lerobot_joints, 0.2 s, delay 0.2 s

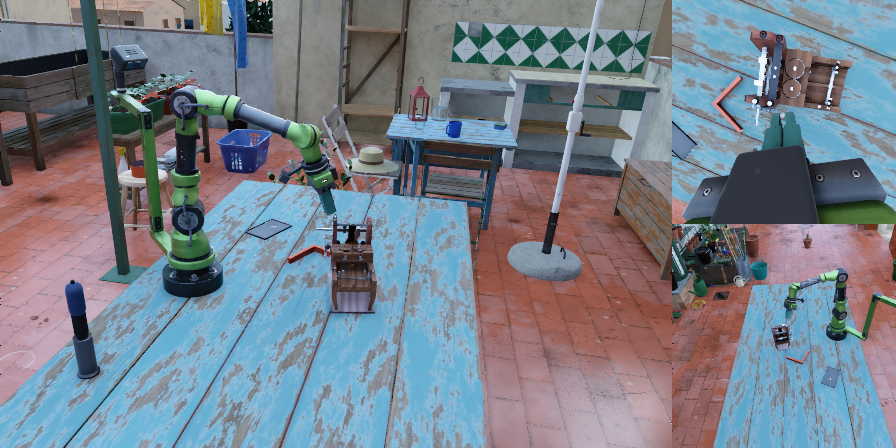R joints 22 -1 -20 108 -5 67 -53, 314 -229 255, 34 -4 -94, -23 -97 -4, 6. Camera -461 -1364 811, 53 75 -40, 83 -56 4
{"j1.pos": 22.4, "j2.pos": -1.1, "j3.pos": -19.7, "j4.pos": 108.4, "j5.pos": -5.3, "j6.pos": 66.9, "j7.pos": -52.5, "grip.pos": 6}

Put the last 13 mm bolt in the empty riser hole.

{"j1.pos": 27.8, "j2.pos": 6.6, "j3.pos": -24.2, "j4.pos": 110.7, "j5.pos": 15.9, "j6.pos": 45.7, "j7.pos": -54.7, "grip.pos": 0}
